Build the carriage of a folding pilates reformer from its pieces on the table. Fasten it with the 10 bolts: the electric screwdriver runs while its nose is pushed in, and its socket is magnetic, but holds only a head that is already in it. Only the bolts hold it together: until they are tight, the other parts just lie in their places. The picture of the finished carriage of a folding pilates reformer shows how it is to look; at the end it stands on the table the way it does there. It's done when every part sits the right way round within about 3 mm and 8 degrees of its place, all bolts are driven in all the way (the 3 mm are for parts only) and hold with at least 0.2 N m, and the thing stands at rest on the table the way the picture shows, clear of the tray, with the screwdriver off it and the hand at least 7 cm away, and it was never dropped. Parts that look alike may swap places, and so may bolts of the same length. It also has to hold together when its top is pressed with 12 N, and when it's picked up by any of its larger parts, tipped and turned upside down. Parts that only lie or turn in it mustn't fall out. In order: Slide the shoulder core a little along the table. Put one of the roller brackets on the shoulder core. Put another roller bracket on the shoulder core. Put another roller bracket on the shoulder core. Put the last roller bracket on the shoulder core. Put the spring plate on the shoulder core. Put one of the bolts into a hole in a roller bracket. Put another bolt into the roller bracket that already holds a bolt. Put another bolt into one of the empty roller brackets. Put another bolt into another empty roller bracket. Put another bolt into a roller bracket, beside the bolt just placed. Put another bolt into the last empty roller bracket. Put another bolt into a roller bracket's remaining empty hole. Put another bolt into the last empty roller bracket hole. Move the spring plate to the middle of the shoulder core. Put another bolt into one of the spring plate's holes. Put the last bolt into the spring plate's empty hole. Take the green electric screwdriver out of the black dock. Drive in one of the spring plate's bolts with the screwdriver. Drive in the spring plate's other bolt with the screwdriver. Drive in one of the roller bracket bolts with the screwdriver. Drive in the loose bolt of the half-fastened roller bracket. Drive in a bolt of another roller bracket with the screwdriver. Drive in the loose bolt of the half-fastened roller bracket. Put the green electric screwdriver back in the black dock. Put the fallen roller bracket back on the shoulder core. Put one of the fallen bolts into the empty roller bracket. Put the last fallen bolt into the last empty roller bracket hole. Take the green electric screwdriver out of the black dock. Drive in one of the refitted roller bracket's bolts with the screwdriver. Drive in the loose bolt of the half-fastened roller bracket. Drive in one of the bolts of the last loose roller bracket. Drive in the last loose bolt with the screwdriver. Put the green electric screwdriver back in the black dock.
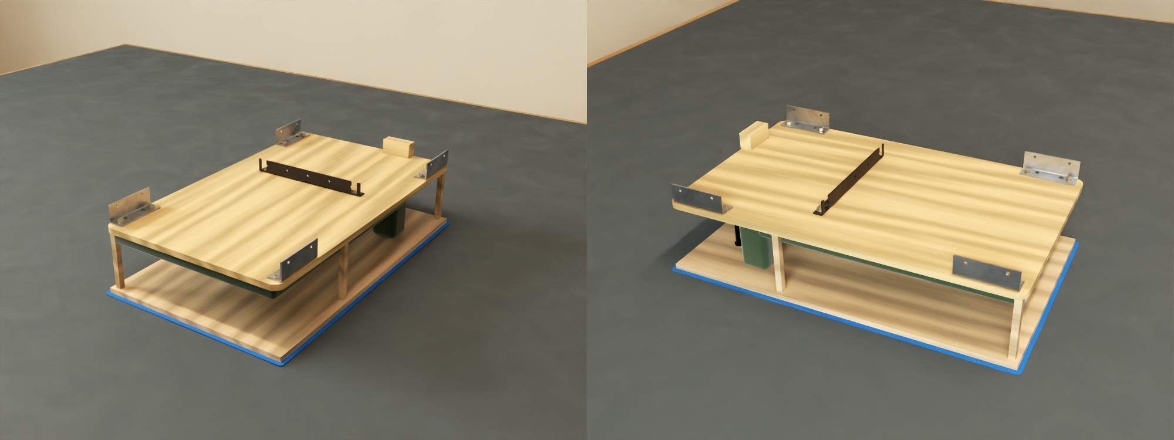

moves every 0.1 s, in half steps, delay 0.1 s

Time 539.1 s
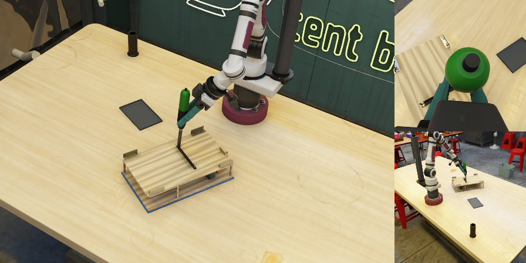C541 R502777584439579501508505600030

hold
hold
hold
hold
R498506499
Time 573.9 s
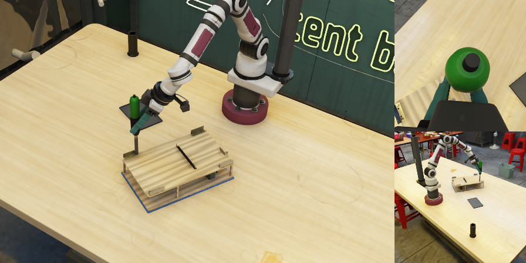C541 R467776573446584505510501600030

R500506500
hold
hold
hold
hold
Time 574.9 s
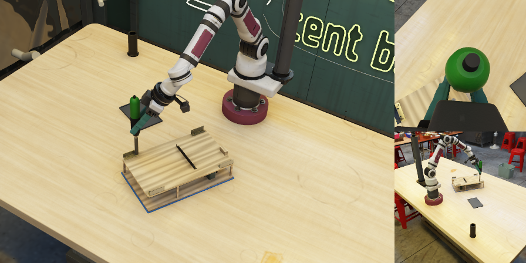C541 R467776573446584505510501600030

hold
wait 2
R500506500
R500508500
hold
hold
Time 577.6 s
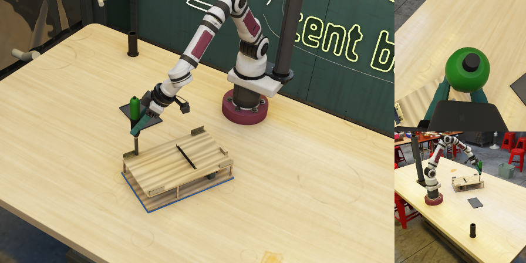C541 R467777573445584505510501599030

R500506500
hold
hold
hold
hold
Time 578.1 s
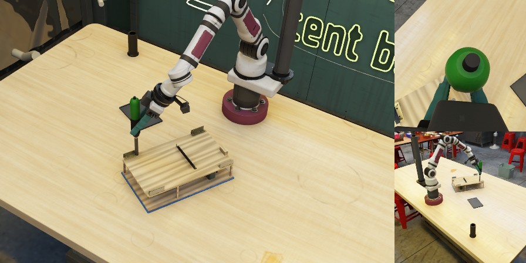C541 R467777573445584504509501600030

hold
hold
hold
hold
hold
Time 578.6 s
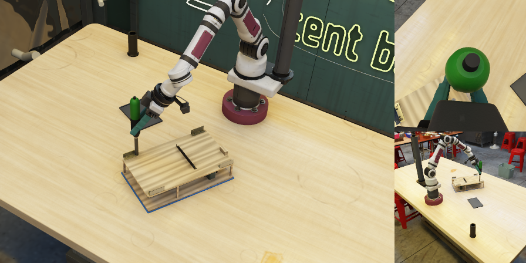C541 R467777573445584505510501600030

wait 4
R500500500
R500496500
R500492500
R500490500
R500488500
hold
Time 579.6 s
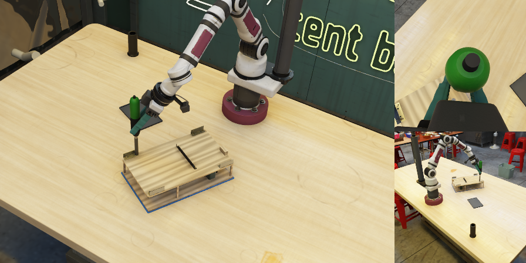C541 R467776573446584504510501600030

R500496500
hold
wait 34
R500496500499500502500
R497484497497498508500
R492474493494496511500
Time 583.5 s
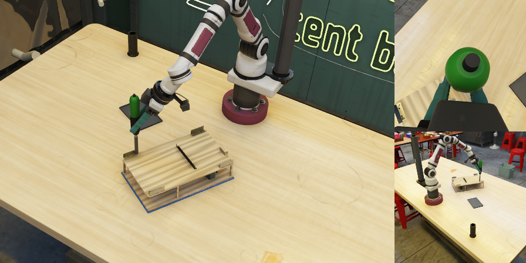C541 R467775573445584504510501599030

R484480490493494514500
R481492487495494515500
R485500488497496509500
R490504492499498504500
hold
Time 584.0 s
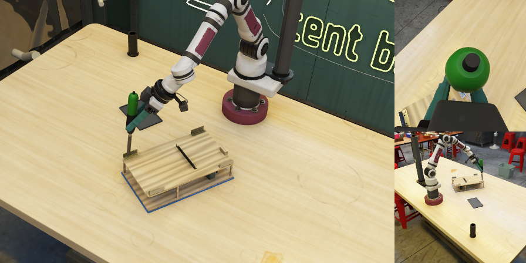C541 R464772570437578498505507600030

hold
hold
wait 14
R499502497500504500500
R499506497500508500500
R499508497
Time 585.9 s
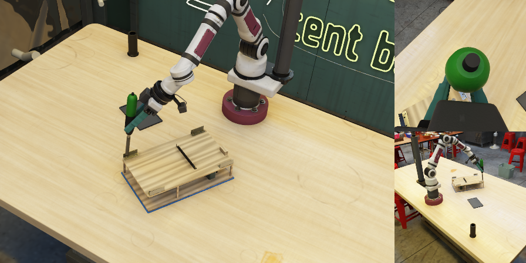C541 R463772570437577499506507600030

R501508498
R500506500
R500504500
hold
R500500500
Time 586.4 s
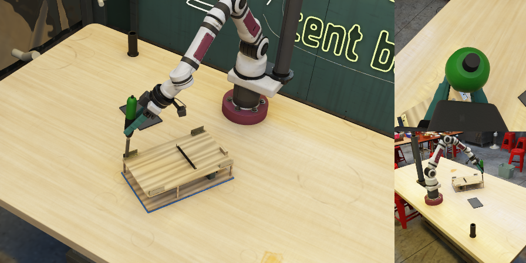C541 R463775570437577500509507599030

hold
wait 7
R500504500
R498508499
R492506497504498495500
R489504494506496489500
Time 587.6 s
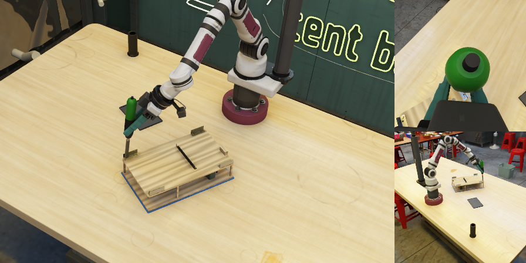C541 R462775569437577500508506599030

R486502493506496489500
R487502493506496489500
R491506495
R496508499501498498500
hold
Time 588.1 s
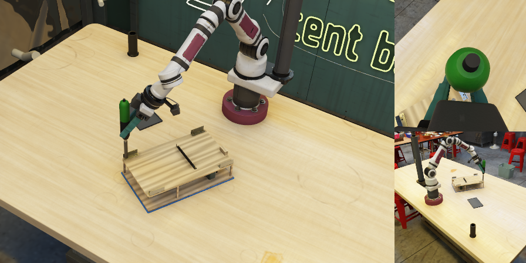C541 R460776568444583503506501600030

hold
hold
hold
hold
hold
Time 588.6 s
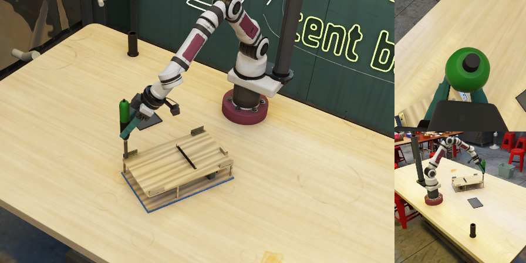C541 R460776568444583502505501600030

hold
hold
hold
hold
hold
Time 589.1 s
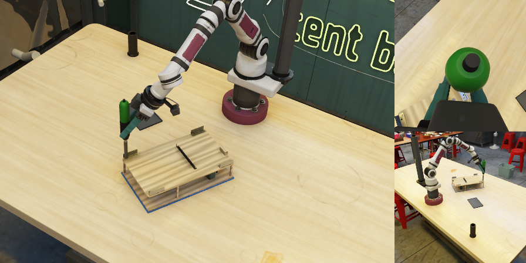C541 R460776568444583502505501600030

hold
hold
R498506499
R498508499
hold
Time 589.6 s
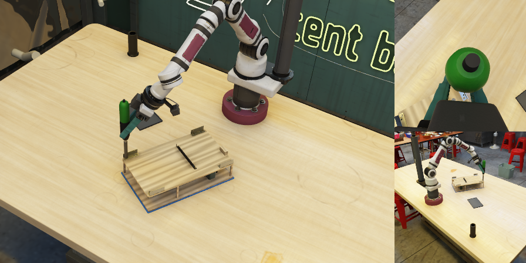C541 R460776568444583503505501600030

hold
hold
hold
hold
R500506500
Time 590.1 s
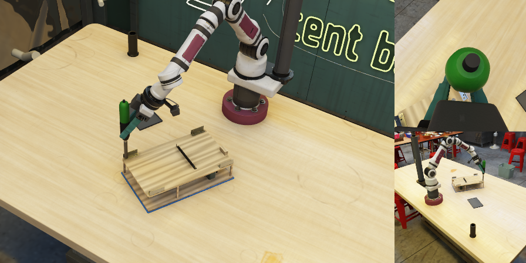C541 R460776568444583503505500600030

hold
hold
hold
hold
hold
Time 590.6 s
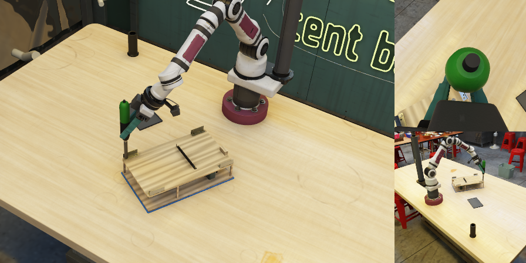C541 R460776568444583503505501600030

R498506499
hold
hold
R500506500
hold
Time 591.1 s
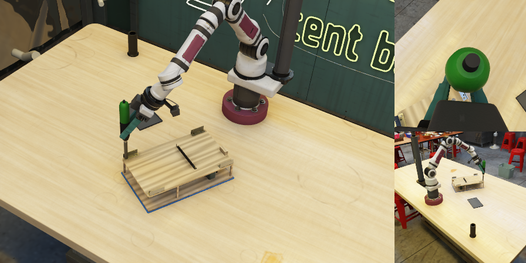C541 R460776568444583503505500600030

hold
R497506501
hold
hold
R500506500
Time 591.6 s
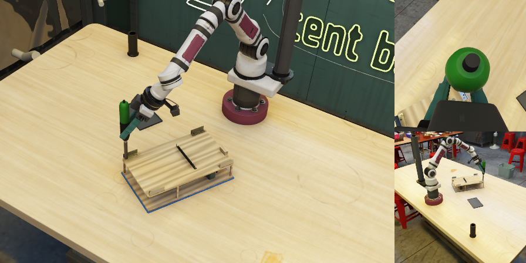C541 R460777568444583502505501600030

hold
hold
hold
hold
hold
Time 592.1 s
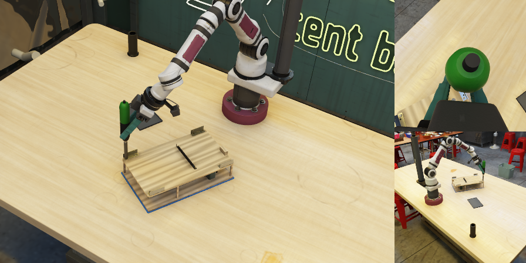C541 R460777568444583502504501600030

hold
hold
hold
hold
hold
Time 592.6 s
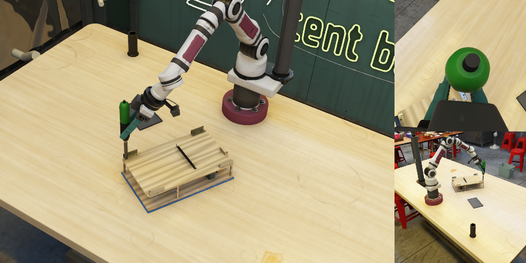C541 R460777568444583502505501600030

hold
hold
hold
hold
hold
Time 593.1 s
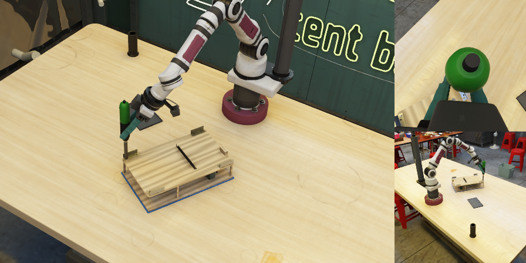C541 R460777568444583502505501600030

hold
hold
R500502500
R500496500
R500492500
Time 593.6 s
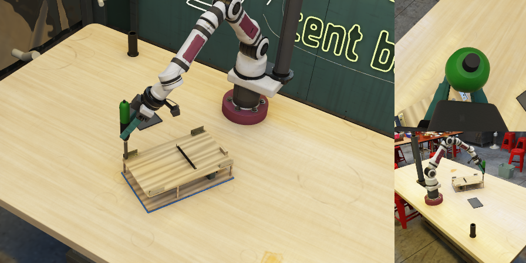C541 R460776568444583502505501600030

R498490499
R498488499
R500490500
hold
hold
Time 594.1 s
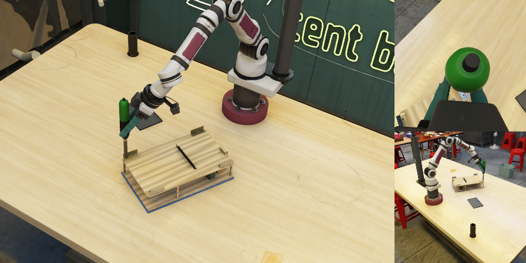C541 R459775568444583502505501600030

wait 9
R504488495
R514472486500498500500
R531464466500492500500
R550470443501482498500
R564480427501476498500
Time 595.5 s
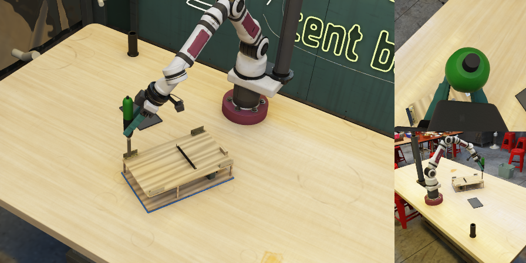C541 R464769563444583500502501600030

R570488421501472498500
R573496420498470499500
R573504420498470499500
R568508428498474499500
R555512441500482500500
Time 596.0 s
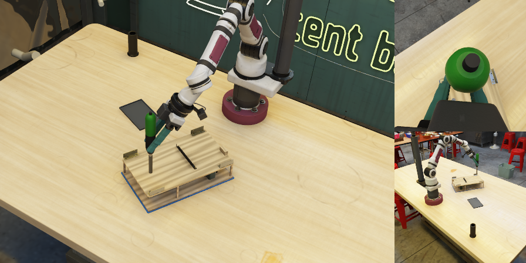C541 R482768543446583487477500597030

R537514460500490500500
R520516479
R509514493498498499500
hold
R500500500
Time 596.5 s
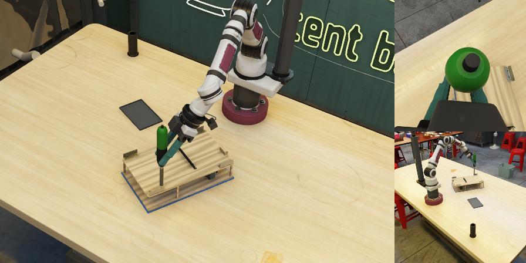C541 R488772536447583483471500596030

hold
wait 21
R500500500
R501502503
R501504504
hold
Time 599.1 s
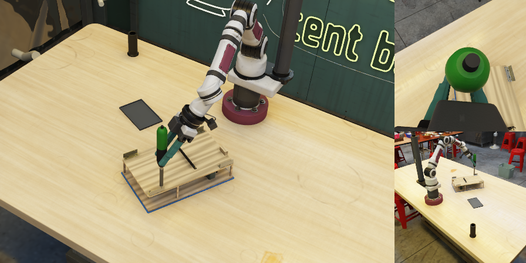C541 R488772537447583483471501596030

R499502502
R499506502
R499508502
R500506500
hold
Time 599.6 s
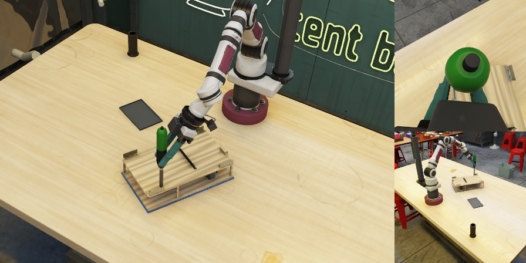C541 R488774537447583483471501596030

hold
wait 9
R500500500
R502502501
R502504501
hold
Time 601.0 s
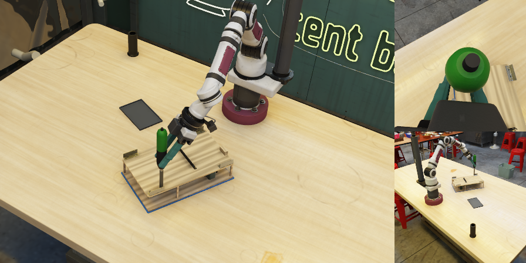C541 R488775537447583483471501596030

R501502503
R501502504
hold
R501502504
hold
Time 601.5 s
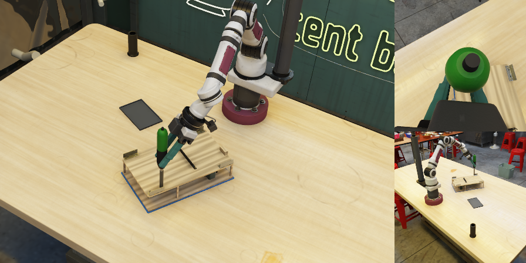C541 R488775537447583483471501596030

hold
R499502502
hold
hold
hold
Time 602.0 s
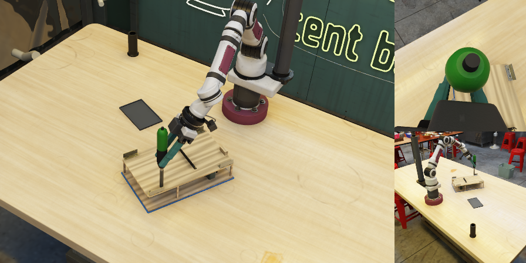C541 R488775538447583483471501596030

hold
hold
R499500502
R500496500
R500492500
R500490500
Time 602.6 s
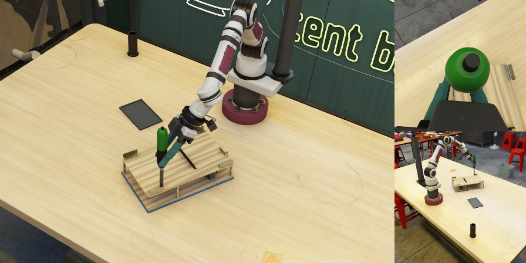C541 R488775538447583483471501596030

R501490498
R500490494
R499490491
R499492491
R499494496
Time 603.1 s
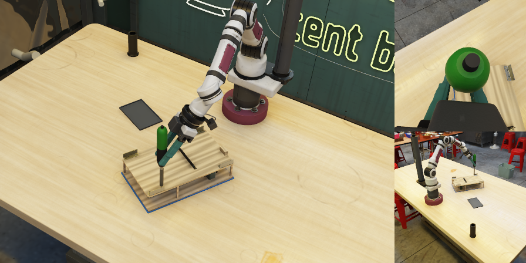C541 R488773537447583483471500596030

hold
hold
hold
hold
hold
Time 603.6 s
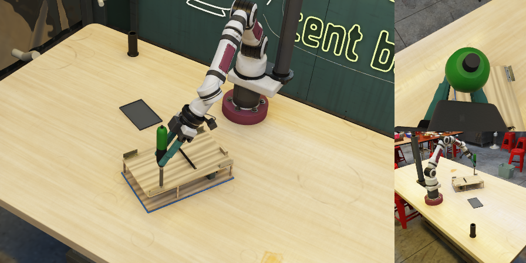C541 R488772536447583483471501596030

hold
hold
hold
hold
hold
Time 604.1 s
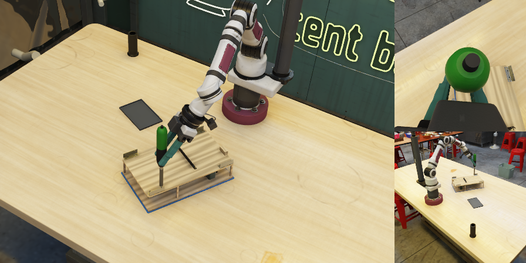C541 R488772536447583483471501596030

hold
hold
hold
hold
hold
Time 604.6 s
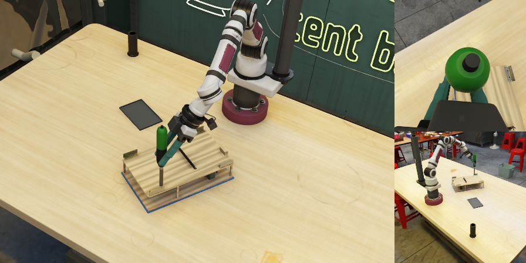C541 R488772536447583483471501596030

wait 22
R502498501499500502500
R505498504496502505500
R511500510490504509500
R514502514489504513500
R516504514489504513500
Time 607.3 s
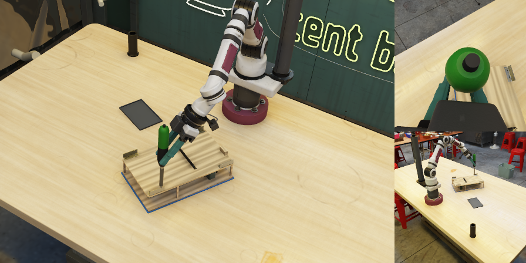C541 R489772537444581481472503596030

R514502514490504511500
R514502515490506511500
R514504515490506511500
R514504514490504511500
R510504508491502507500
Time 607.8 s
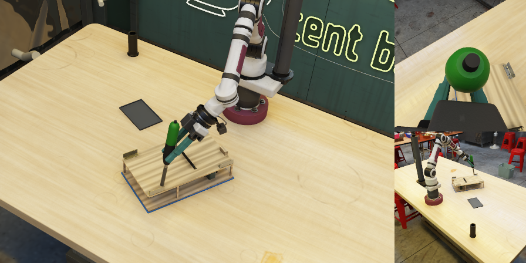C541 R493774541434571476475510596030

R504506501
R500508500
R500506500
R500502500
hold
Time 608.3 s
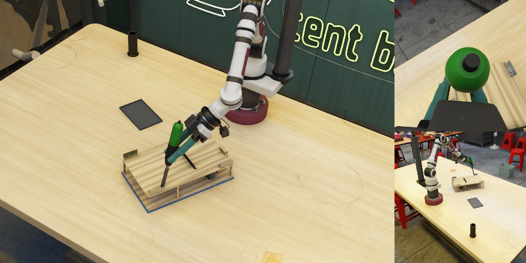C541 R494775542432568473475513596030

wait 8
R500500500
R498506499
R495508496503500499500
R491504495506502494500
R486502491509504493500
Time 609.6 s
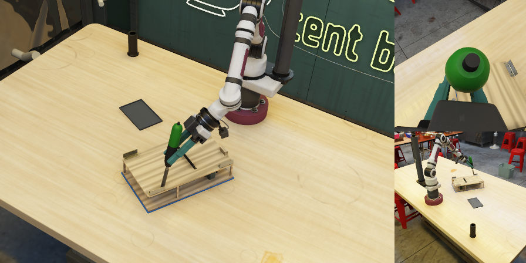C541 R494776541433570474476512596030

R485500488510506491500
R485500488510506489500
R485500488510504489500
R487500489510502489500
R488500487510502489500
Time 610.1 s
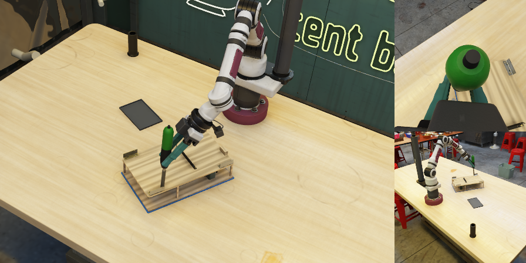C541 R490775538440578484481505598030

R489502490508504490500
R494506494504502495500
R499508497
hold
hold
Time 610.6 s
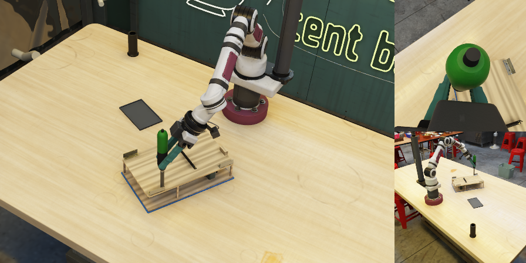C541 R489776537444582490483501598030

hold
hold
hold
hold
hold
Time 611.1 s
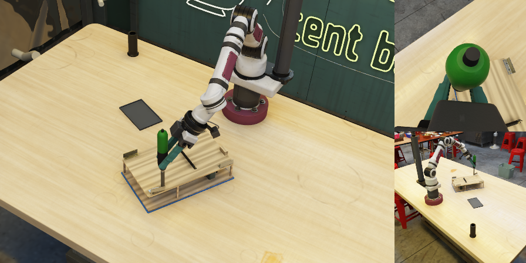C541 R489776537444583490483501598030

hold
hold
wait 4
R499506497
R497506497
R497506497
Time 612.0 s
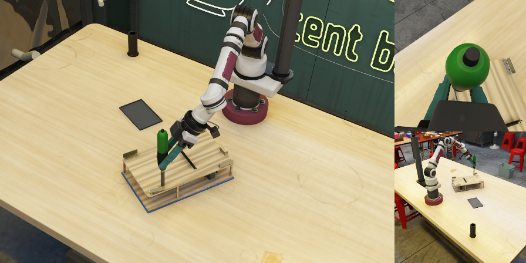C541 R489776537444583490483501598030

hold
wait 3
R498506499
hold
hold
hold
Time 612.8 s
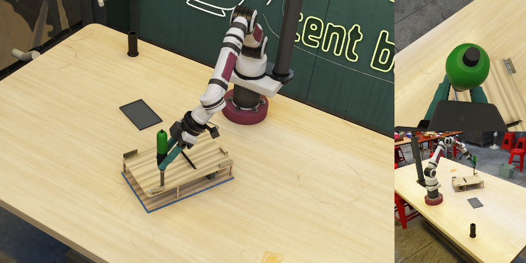C541 R489776537445583490483501598030

hold
R500508500
hold
hold
R499506497
hold
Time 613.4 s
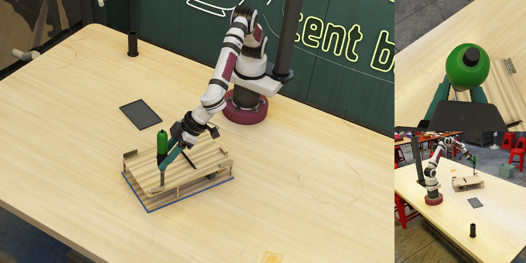C541 R489776537444582489483501598030

hold
R498508499498500499500
hold
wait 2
R500508500
hold
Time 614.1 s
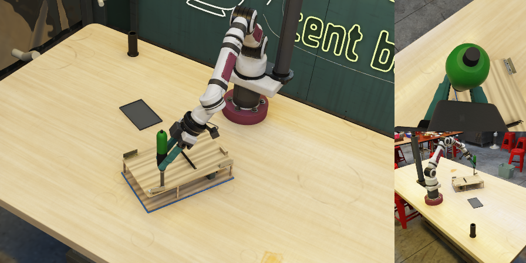C541 R489776537445583490483501599030

hold
hold
hold
hold
hold
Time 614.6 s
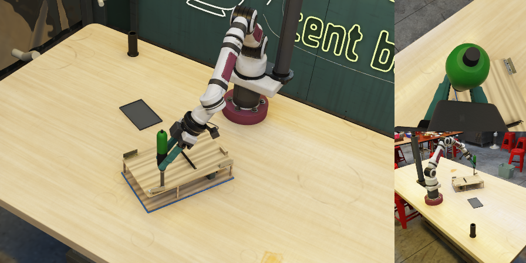C541 R489776537445583490483501598030

hold
hold
hold
hold
hold
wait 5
